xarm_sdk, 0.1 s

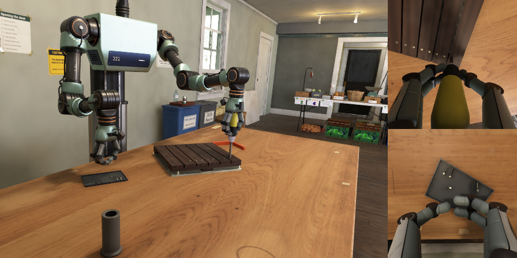R 437 -281 815, 0 0 -100, 30 -95 0, 4, tips 0 -11 129, 12 10 130, -12 10 130. L 635 188 919, -2 0 -100, 13 99 0, 23, tips 0 20 144, 12 -19 146, -12 -21 146. Base. Camera 1333 -723 1168, -70 68 -21, 69 72 5
right.set_servo_cartesian([436.6, -280.9, 814.9, 179.8, 0.2, 17.5])
right.set_gripper_position(29)
right.move_thumb(0.0, -11.4, 129.3)
right.move_index(11.5, 10.1, 130.5)
right.move_middle(-11.5, 10.0, 130.5)
left.set_servo_cartesian([635.3, 187.6, 919.2, -179.8, -0.9, 172.4])
left.set_gripper_position(156)
left.move_thumb(0.0, 20.2, 144.5)
left.move_index(11.5, -19.4, 145.7)
left.move_middle(-11.5, -20.8, 145.8)
base.move(0.0, 0.0, 0.0)

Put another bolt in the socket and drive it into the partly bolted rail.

right.set_servo_cartesian([437.5, -280.7, 814.6, 179.8, 0.3, 17.6])
right.set_gripper_position(30)
right.move_thumb(0.0, -11.6, 129.5)
right.move_index(11.5, 10.6, 130.2)
right.move_middle(-11.5, 10.3, 130.1)
left.set_servo_cartesian([634.0, 188.6, 917.9, -179.8, -1.3, 171.9])
left.set_gripper_position(57)
left.move_thumb(0.0, 0.3, 136.2)
left.move_index(11.5, -3.6, 140.5)
left.move_middle(-11.5, -4.2, 140.2)
base.move(0.0, 0.1, 0.0)
